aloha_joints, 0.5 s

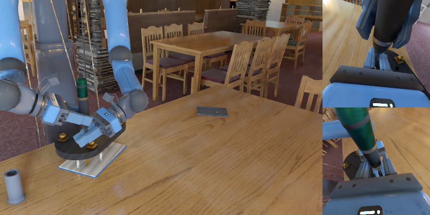R joints 13 15 87 65 -102 104, 530 -116 212, 7 89 -45, 98 -14 -11, 37. L joints -19 18 65 68 -68 96, 522 -134 136, 3 -92 -38, -99 -7 7, 14. Torso joints 724. Base. Camera 1291 -403 573, -74 55 -38, 58 81 3
[-0.324, 0.316, 1.137, 1.181, -1.195, 1.680, 0.15, 0.226, 0.254, 1.515, 1.133, -1.786, 1.814, 0.40, 0.724, 0.000, 0.000, 0.000]

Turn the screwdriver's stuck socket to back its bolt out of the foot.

[-0.357, 0.233, 1.258, 1.139, -1.025, 1.796, 0.00, 0.233, 0.253, 1.510, 1.149, -1.786, 1.802, 0.39, 0.724, 0.000, 0.000, 0.000]
